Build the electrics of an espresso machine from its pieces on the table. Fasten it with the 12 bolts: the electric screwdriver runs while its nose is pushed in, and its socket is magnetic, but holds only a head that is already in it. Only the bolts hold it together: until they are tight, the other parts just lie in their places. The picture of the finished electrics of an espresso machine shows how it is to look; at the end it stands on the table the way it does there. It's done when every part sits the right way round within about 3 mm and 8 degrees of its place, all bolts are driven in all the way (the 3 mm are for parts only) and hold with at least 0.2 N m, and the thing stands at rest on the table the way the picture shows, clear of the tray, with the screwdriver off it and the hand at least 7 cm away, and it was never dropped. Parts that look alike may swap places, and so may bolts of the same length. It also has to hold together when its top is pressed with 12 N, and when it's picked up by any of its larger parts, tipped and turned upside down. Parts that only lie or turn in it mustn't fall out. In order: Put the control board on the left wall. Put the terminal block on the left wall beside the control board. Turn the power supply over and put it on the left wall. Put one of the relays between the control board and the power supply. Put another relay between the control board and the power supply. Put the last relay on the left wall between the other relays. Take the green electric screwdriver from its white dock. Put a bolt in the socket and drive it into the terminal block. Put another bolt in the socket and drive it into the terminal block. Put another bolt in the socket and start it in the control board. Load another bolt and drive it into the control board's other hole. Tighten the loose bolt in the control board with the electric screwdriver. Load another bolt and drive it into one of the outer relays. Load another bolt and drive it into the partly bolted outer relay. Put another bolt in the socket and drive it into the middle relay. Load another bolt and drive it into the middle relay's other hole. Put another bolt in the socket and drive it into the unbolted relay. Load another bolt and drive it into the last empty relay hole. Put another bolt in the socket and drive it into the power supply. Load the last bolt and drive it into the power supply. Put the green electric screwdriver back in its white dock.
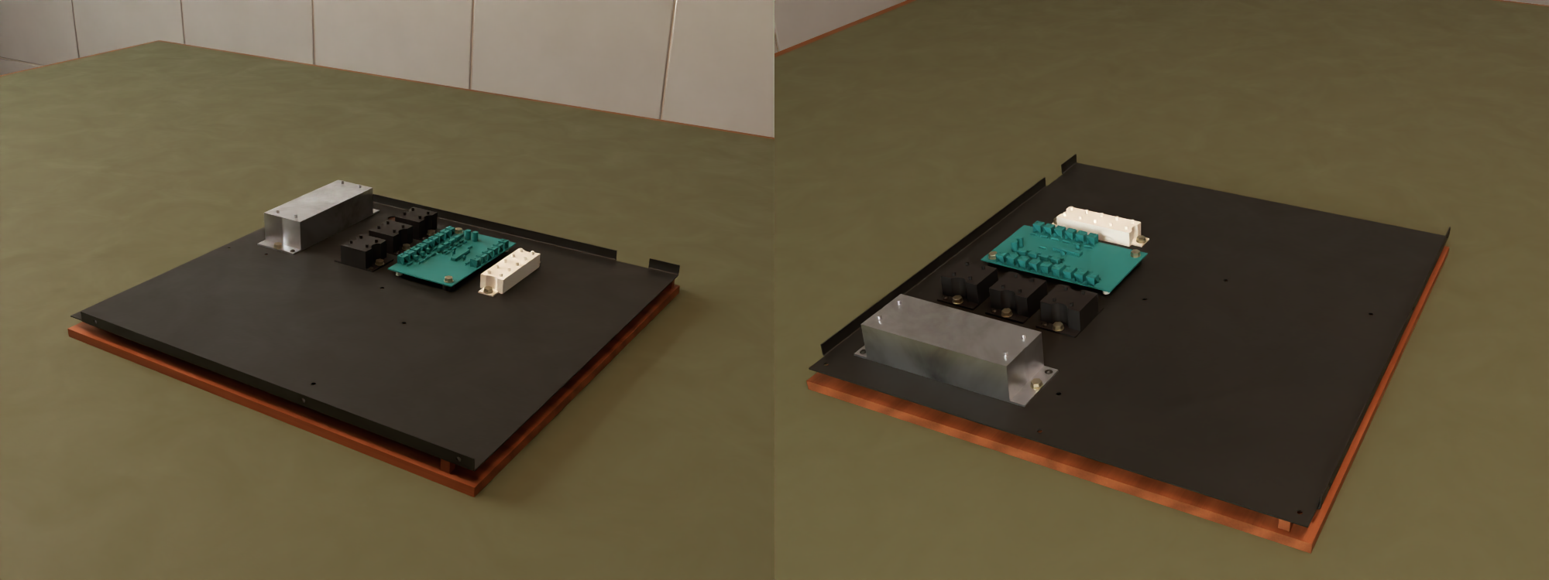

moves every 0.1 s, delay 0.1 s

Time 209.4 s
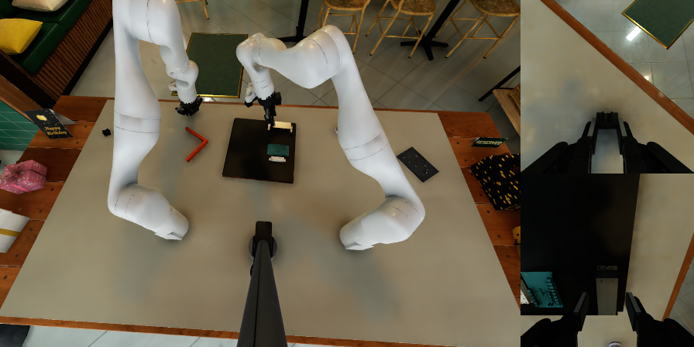C565 R518686406525597495513502599052e532573348 L417700429478594528577499564026e447561365

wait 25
L500498500
L500495501
L503488500499502500500
L507480496498505498500
R500499499500501501486 L514475491497509496500
R501497497501504503500 L522475486495514493500
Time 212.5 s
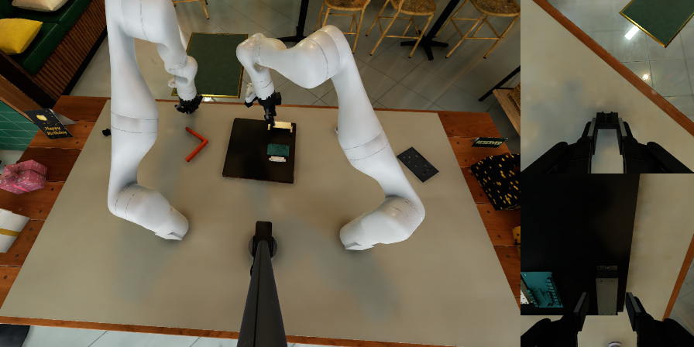C565 R518686406525597495513502599052e532573348 L419695429480594527579499561026e445557362

R502495495501509507500 L529479483494519492500
R504494491501515512500 L531483481494521490500
R505494487501520516500e530470492 L532489479495522489500
R505493485500523519500 L531493479496522489500
R506493484499524520500 L531496479497522488500
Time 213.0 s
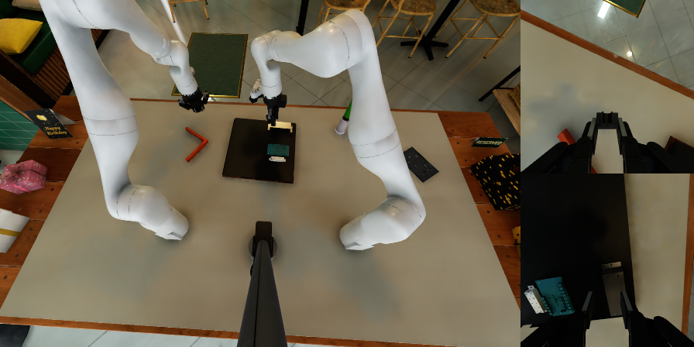C565 R519684402508599494533503594037e541564346 L433685420502598522595491532026e427547353

R508492484497525520500 L532497480498522487500
R507492482494525520500 L532498480500522487500
R508491483492525520500 L534500478501522487500
R508491483491524520500 L534500478501522486500
R508491483489523519500 L535500477502523485500
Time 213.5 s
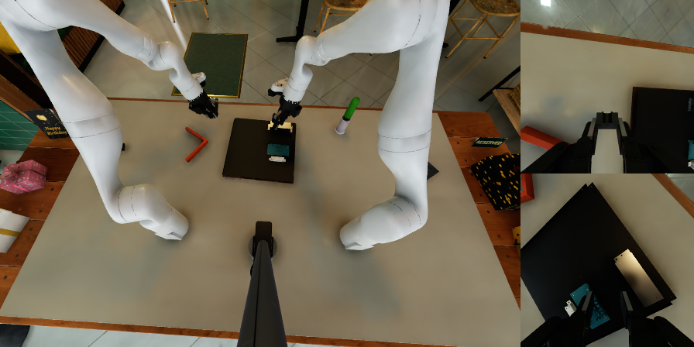C565 R522680392469595492567527569038e564551343 L450683409529595513596472491026e408547352

R508491483487522519500 L536500476504523484500
R507490483486521520500e541501507 L539501475506524483500
R507490483484521520500 L540500475508524482500
R506491483482520520500 L541500474509524481500
R506491484481518520500 L542498473510523480500
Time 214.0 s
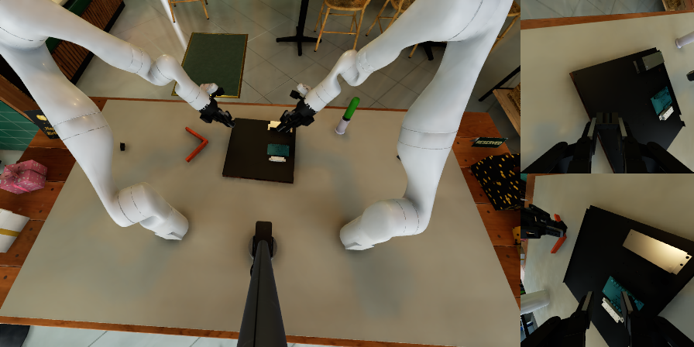C565 R526675383436576492572563528038e585549345 L470684396556583502572452449026e385560358

R507491484480516520500 L541497472511522479500
R507491484480515520500 L541495472513521478500
R505491485480513519500 L541494472514520477500
R500493487482510516500 L541493473515517478500
R494497490486507512500 L538493475514515479500
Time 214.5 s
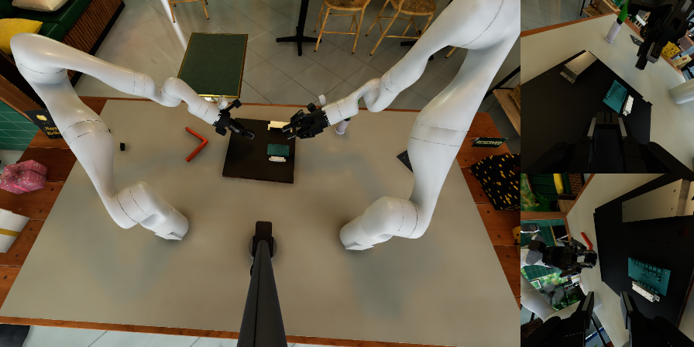C565 R529670375412547493547586481038e605559353 L493682381581557489524450417026e365593371

R488502492491504508500 L531493478512512482500
R484505496 L521495486509507488500
R484506498 L512497492505504493500
R489504498 L505499497
R494503499
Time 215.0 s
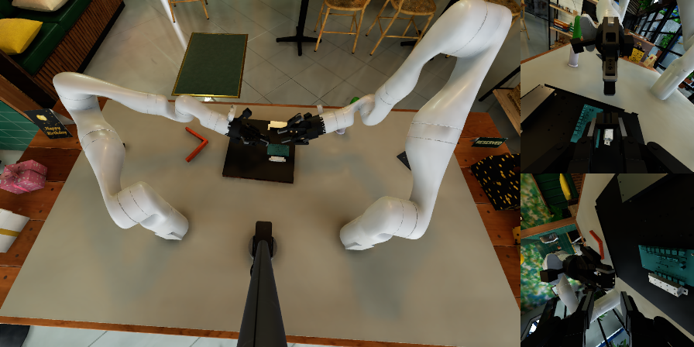C565 R523671372406535494535587466038e608566360 L507679372591537482495465406026e361622377

hold
hold
hold
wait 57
R499500500
R497501500
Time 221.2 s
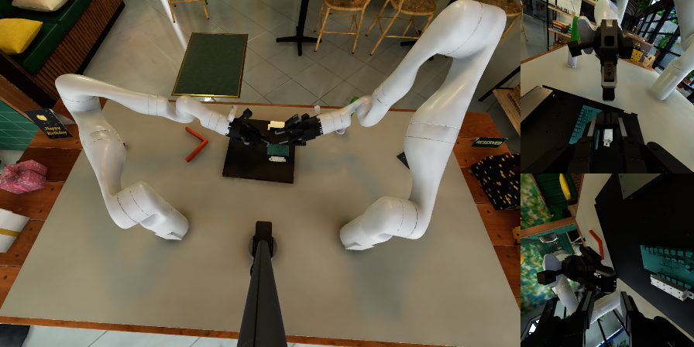C565 R521672371406535494535588466038e607567361 L507679372591536481495465407026e361623377

R493503500500499501500
R490505500
R489505499
R488505499
R489505499
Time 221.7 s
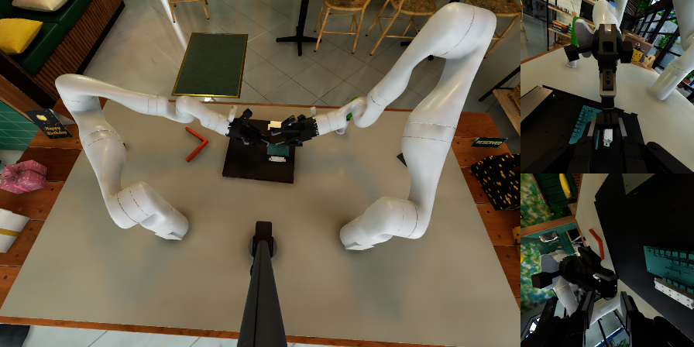C565 R517673371406534493534588467038e606570363 L507679372591536481495465407026e361623377

R491503500501500500500
R494502500
R497501500
hold
R500500500
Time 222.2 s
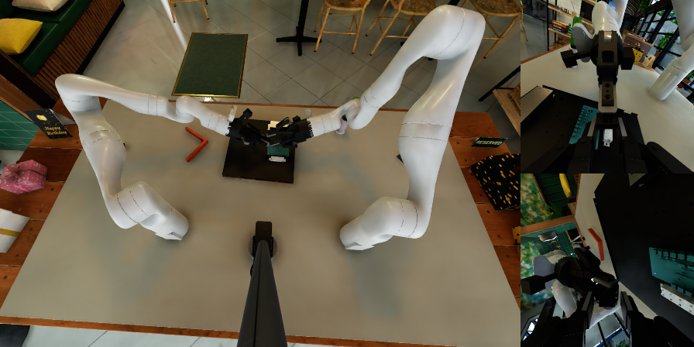C565 R513675371406534493534588468038e603571365 L507679372591536481495465406026e361623377

R500500500500500500463
hold
hold
hold
hold
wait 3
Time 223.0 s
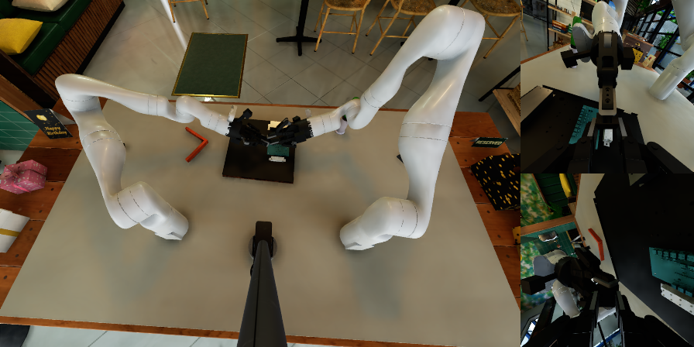C565 R513675371406534493534588467022e604571365 L507679372591536481495465406026e361623377

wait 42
L500500500500500500516
hold
hold
hold
L499500500
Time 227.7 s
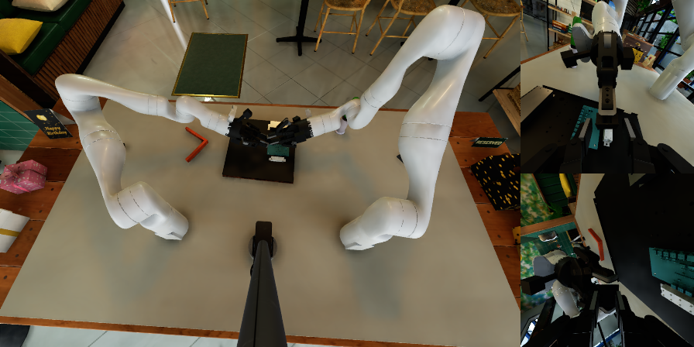C565 R513675371406534493534588468022e604571365 L507679372591536481495465406042e361623377

L497499500
L492497501
L485494503
L478493504498500500503
L470494505495498502503
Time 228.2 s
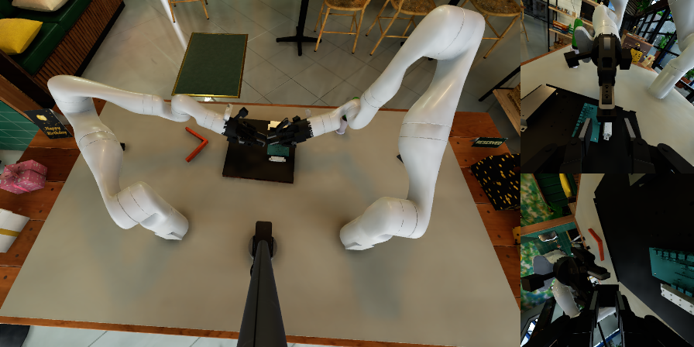C565 R513675371406534493534588468022e604571365 L502677373591536482495465407042e358622374

L462496504490495505503
L455500503484491509495
L451503503479488511500
R501501501503499498500 L449503503476486512500e484459466
R503502502507497495500 L447504503476486512500
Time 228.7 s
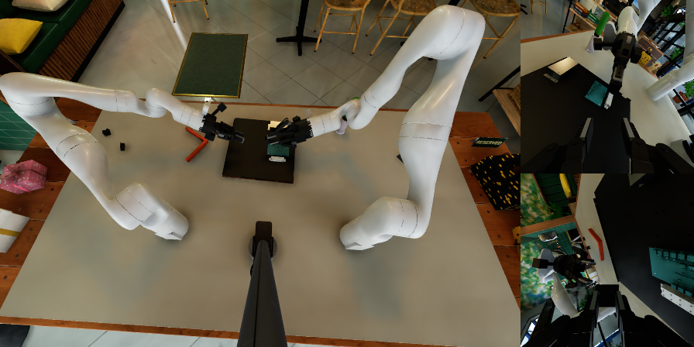C565 R513675371406534493535588468022e604571365 L479677375588544485516442420041e345608359

R505503504514494491500 L447504501476485512500
R507504506519490487500 L447504501476483512500
R508505507522487485500 L446504501477482512500
R509506509523486484500 L445505502478482512500
R509506509523484483500 L447505502478482512500
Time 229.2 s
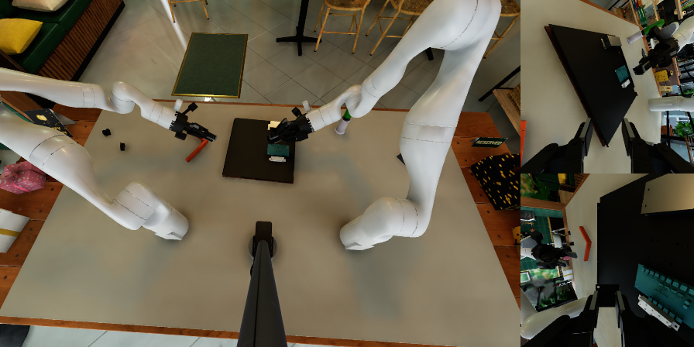C565 R517678374417555492555584503022e597561357 L449679375581557490550422462041e342585341

R510505509522483482500 L449505502478481511500
R510505509521481482500 L448505503479479511500
R510505508519480483500 L448505503480479511500
R510506507517479482500 L446506502481479511500
R510505508516478482500 L445506502481478510500
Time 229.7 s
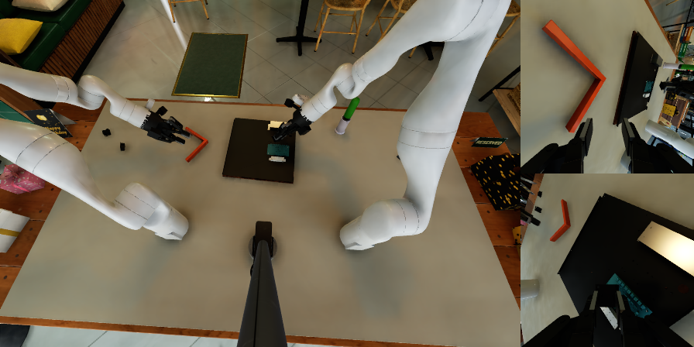C565 R522681378441580494566553553022e584550346 L421681375571570494570430516041e349567330

R510505508514477482500 L445505503482477510500
R510505508513476482500e463496485 L446504504483476510500e511487497
R510504508511475481500 L447503504483476510500
R510503508509475481500 L447502503483475509500
R511505508507475481500 L448501503485475509500
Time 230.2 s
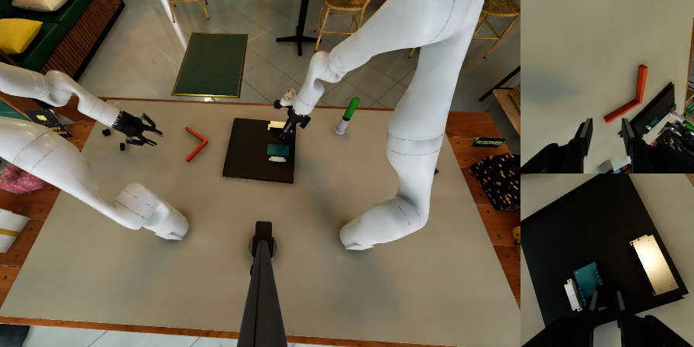C565 R528683383473596496545516588022e567546338 L392682377559580499561456566041e355559327

R510508506505476482500 L447503503486474509500
R508512505504480486500 L447503503486474508500
R506513504502486490500 L447504502487473508500e501502505
R503513501500493494500 L448505501488473507500
R501508500500498497500 L449507501489473507500
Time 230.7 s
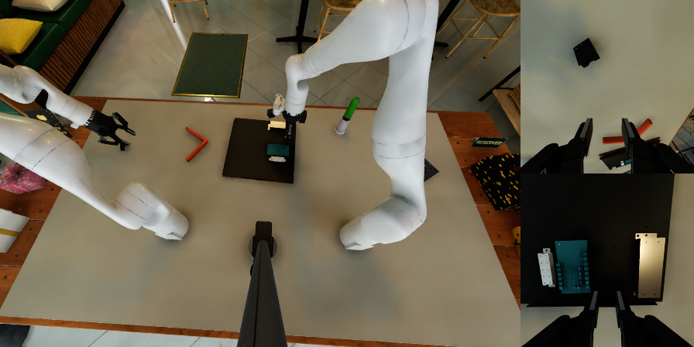C565 R533688387498600498513502599022e553550337 L364683378546589505522484596041e359558329

R501505500 L452510501490474507500
L458512502492476506500
L470516501494482504500
L482517501496488503500
L495514501498494502500
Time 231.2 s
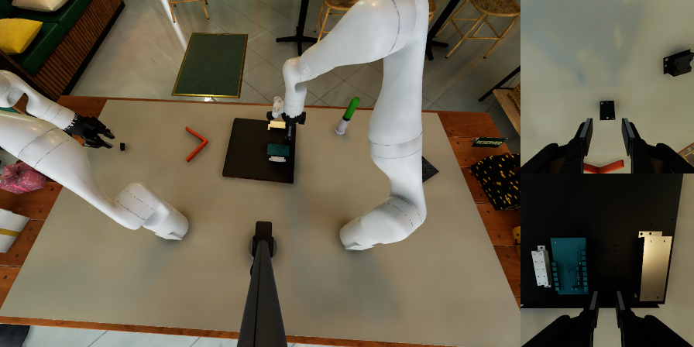C565 R533690387500600498512502599022e551551338 L342689379535593508481499598041e357562334

L500508501
hold
L501501500
hold
hold
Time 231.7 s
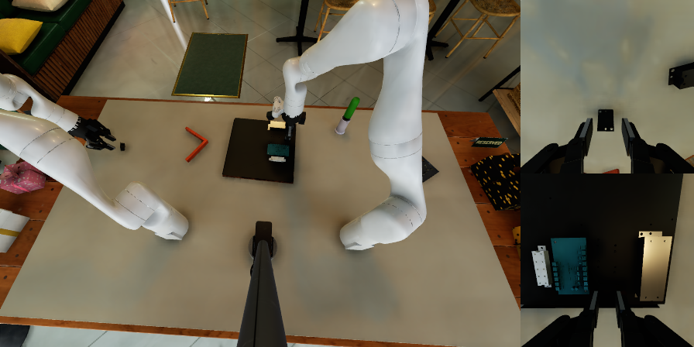C565 R533690387500600498513502599022e551551338 L342692379533594508478500598041e356563336

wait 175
R500501499
R500504499500499500500
R500507500
R501509500
R500509501501500501500
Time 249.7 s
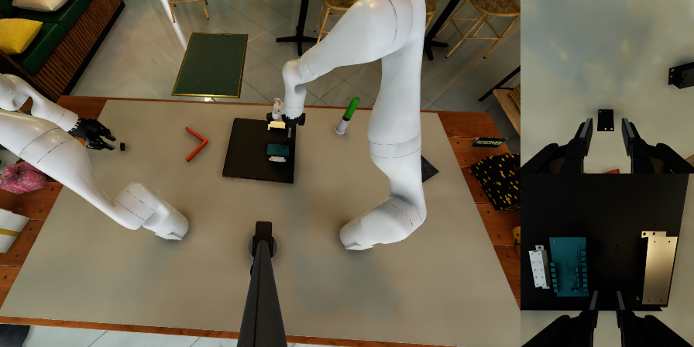C565 R533692387500600498512502599022e550552338 L342692379533594508478500598041e356563335

R500508500
R500506500
R500503500
R500503500
hold
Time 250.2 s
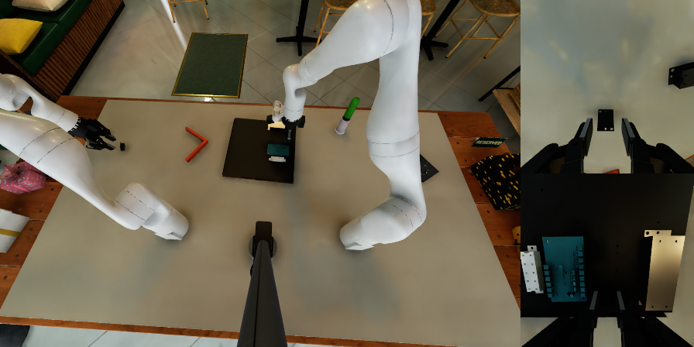C565 R533695387499600499512501599022e550553340 L342692379533594508478500598041e356563335

hold
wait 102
R499501500 L501501500
R499500500 L502503500
R499500500500500500516 L505507500
L507511500500500501500
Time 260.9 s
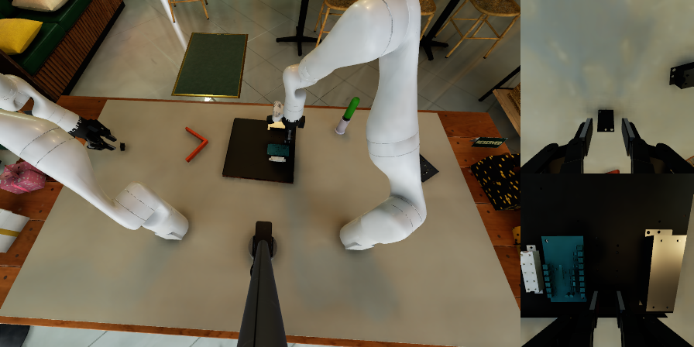C565 R533695387499600499512501599022e550554340 L343693379533594508478500598041e356563336

L508513500500499501500
L507512500
L505510500
L503506501
R500498500 L501503501500500500460
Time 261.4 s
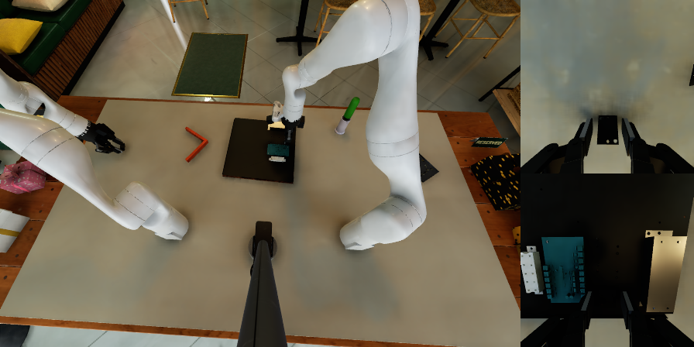C565 R533695386499600499512501599039e550554340 L346699379532594508477500597041e356565337

R500497500
R500493500
R501489500
R500484500
R500482500
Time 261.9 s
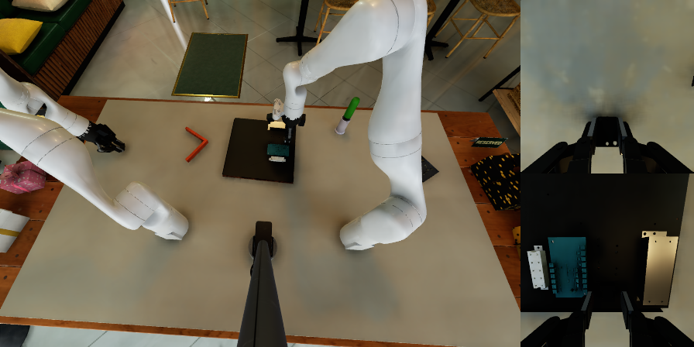C565 R533691386499600499512501599039e551552338 L346700379532594508477500597026e356565338

R500483500
R501487500
R500492499
hold
hold
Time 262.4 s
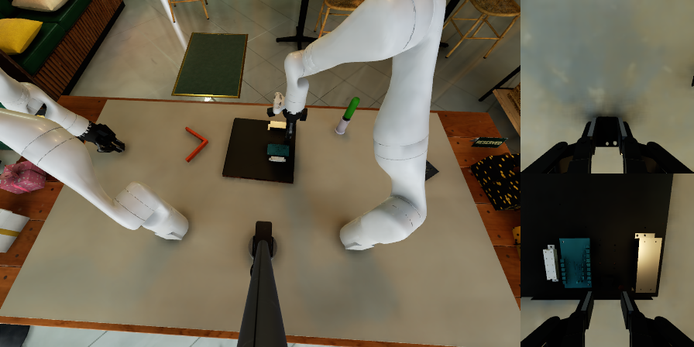C565 R533684386499600499512501599039e553548334 L346700379532594508477500597026e356565338

hold
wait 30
L500499500
L500496500
L502491500
L507484501500501499500
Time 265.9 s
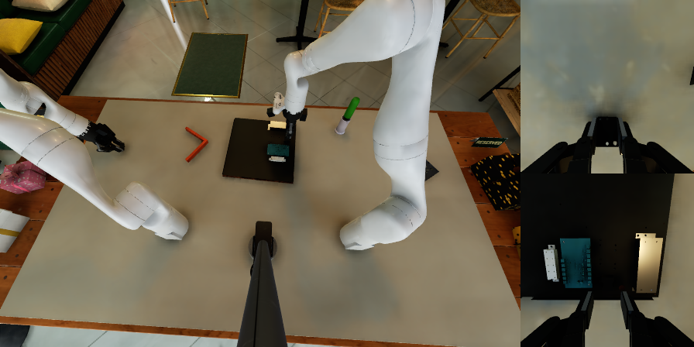C565 R533684386499600499512501599039e553548334 L346698379532594508477500597026e356565338

L516479501500501498500
L528476501500502496500e512484491
L540479501500502494500
L546483499500502493500
L550486500500503492500
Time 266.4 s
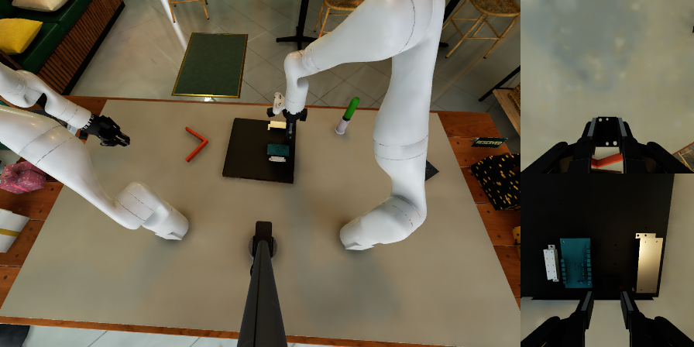C565 R533684386499600499512501599039e553548334 L361687380539592507480501598026e362558334

L551490499500503492500
L553493499500503492500
L553495500500503492500
R500500500500501501503 L553495501500503491500
R500499500500503503500 L553497501500503491500
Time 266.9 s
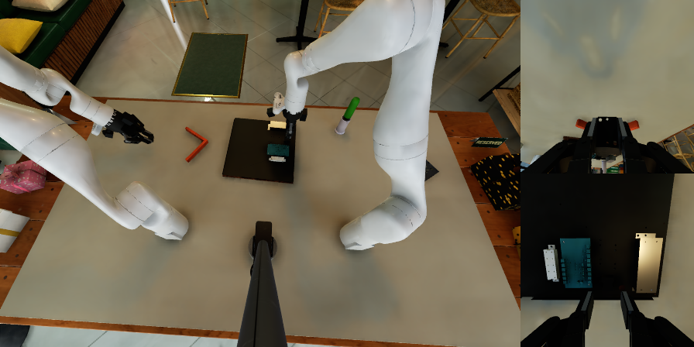C565 R533684386499600499512501599039e553548334 L389683379552585505486503599026e368553334

R500497499500507505500 L552498500501502492500e500502503
R500495497499513510496 L552500500501502492500
R499493496498518515500 L552500500501502492500
R500492496497521517500e534490500 L553500500501503492500
R499491495496522519500 L553499500501503492500
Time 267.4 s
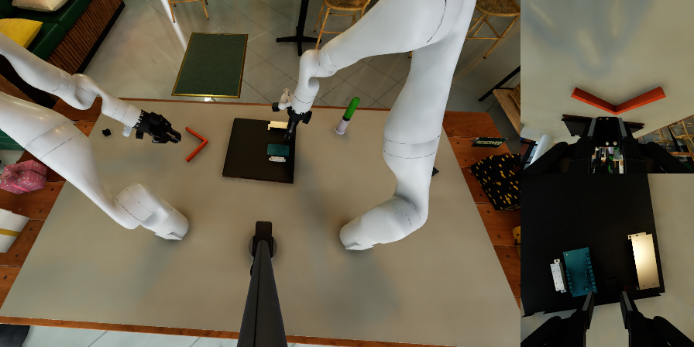C565 R533682385482598499533507594037e562546335 L417682379564577502491505599026e369554338

R500491495494523519500 L552498500501502492500
R501491495493522519500 L551498500501502492500
R499491494491521519500 L552499500501502492500e494515516
R499491495490521520500 L553500500501502491500
R499492495488520520500 L551499500501502492500
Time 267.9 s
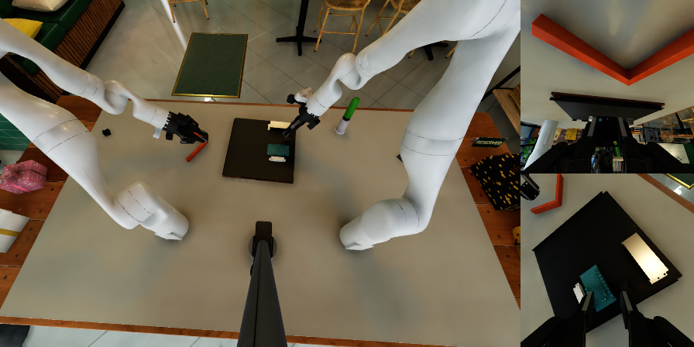C565 R532677382450587502561533572037e581543336 L446682379575566499497505600026e369560346

R500491495486519521500e534511515 L550498500501502492500
R499490495484519521500 L551497499501501492500
R500490495483518521500 L552497499501501491500
R500490495482516522500 L553495500502501492500
R500491495482515522500 L554494501502502492500
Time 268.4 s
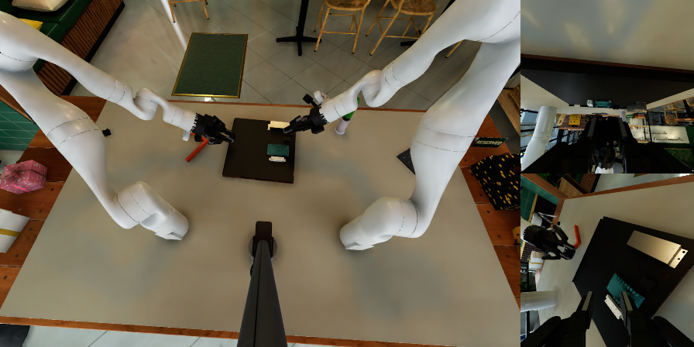C565 R531672379423564504561572534037e598548342 L474681378584554497501504600026e368572359

R498492495482513520500 L555494501501502492500
R495493496483510518500 L553495501501501492500e499546529
R490497497487507513500 L548495500501501492500
R486502497492504509500 L539495500501500493500
R482505498496502505500 L527496501501500495500
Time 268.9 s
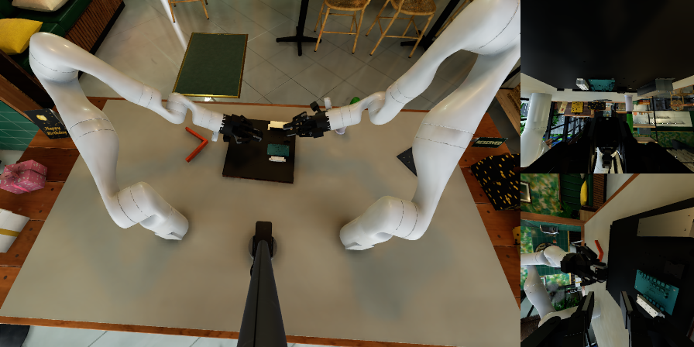C565 R528669377408539506539592501037e612560353 L502678378591542494506502600026e371591374

R483506499 L516497502501500497500
R488504499
R495504500
R497502500 L500500501
hold
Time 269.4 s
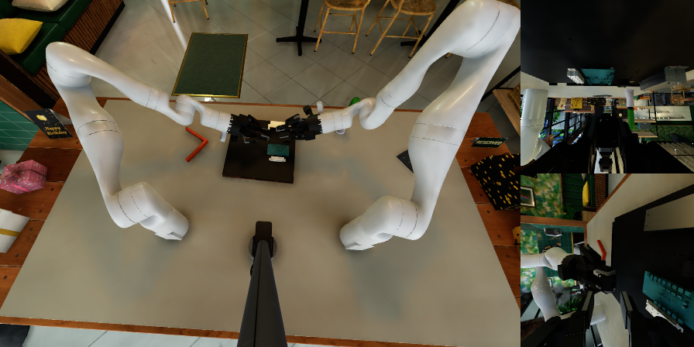C565 R522671377407537506537593498037e611565358 L508677378592539494506501600026e372600378

hold
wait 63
R499500501
R497500501
R493502501
R491504502
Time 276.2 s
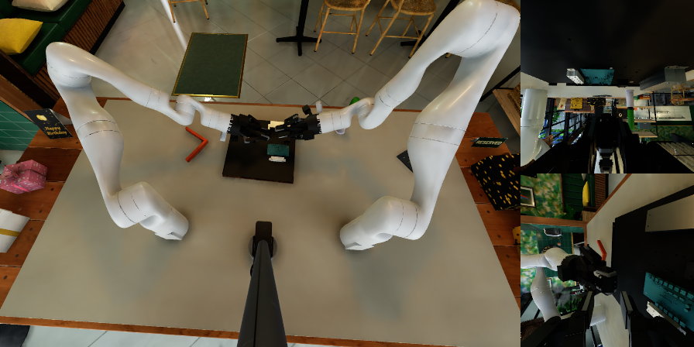C565 R521671377407537506537593498037e611565358 L508677378592539494506501600026e372600378

R489505503
R488505503499501499500
R489504501
R492503501
R495502500
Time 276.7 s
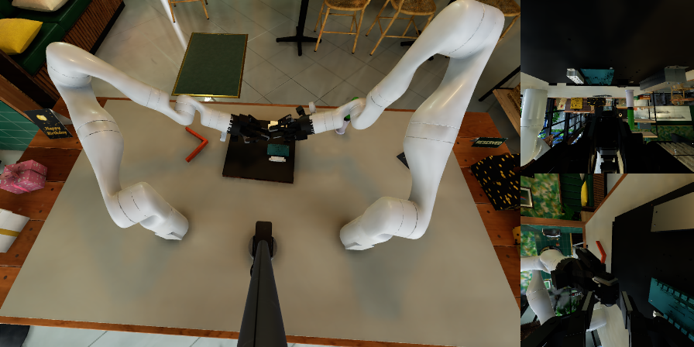C565 R515674378408538507537593497037e607567361 L508677378592539494506501600026e372600378

R497501500
R499501500
hold
hold
R501500500500500500463
hold
